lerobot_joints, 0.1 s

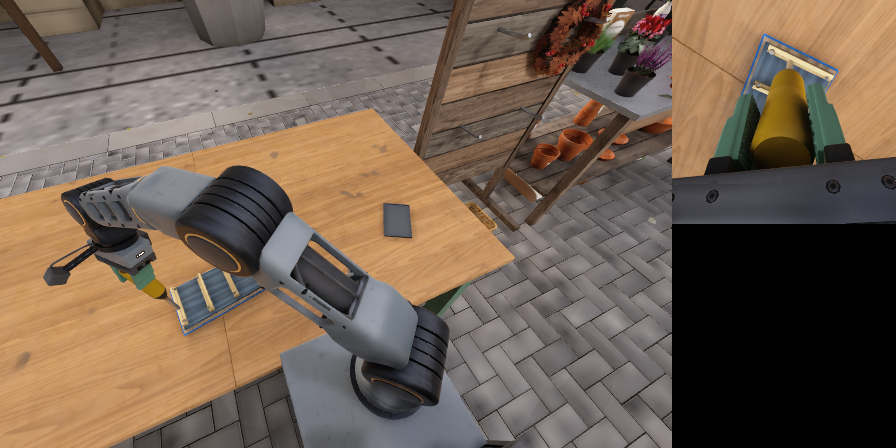R joints -45 42 73 17 66 82, 421 428 238, -19 19 -96, 69 72 1, 36. Torso joints 514. Base. Camera 9 138 774, 56 -23 -79, -38 -92 0
{"j1.pos": -44.8, "j2.pos": 41.9, "j3.pos": 72.6, "j4.pos": 16.8, "j5.pos": 66.2, "j6.pos": 81.7, "grip.pos": 38, "t1.pos": 513.5, "forward.pos": 0.0, "left.pos": 0.0, "turn_left.pos": 0.0}

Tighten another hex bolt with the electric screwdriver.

{"j1.pos": -46.4, "j2.pos": 37.6, "j3.pos": 80.4, "j4.pos": 17.2, "j5.pos": 62.9, "j6.pos": 82.3, "grip.pos": 28, "t1.pos": 513.6, "forward.pos": 0.0, "left.pos": 0.0, "turn_left.pos": 0.0}
